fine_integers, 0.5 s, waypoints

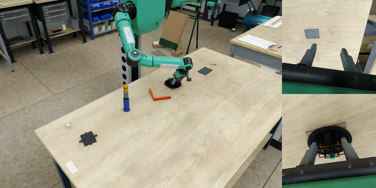R 540 -110 52, -39 7 -92, -19 -98 1, 58. L 441 422 412, 9 -2 -100, 21 98 -1, 58. Base. Camera 1372 -1287 960, -58 56 -59, 69 72 0
53963,-11017,5240,-30309,2946,6251,5780,44098,42226,41209,3186,30361,-240,5775,0,0,0

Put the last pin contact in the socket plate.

56911,-11676,12652,-31103,3034,1937,5780,44093,42224,41208,3187,30374,-221,5775,1,-2,1
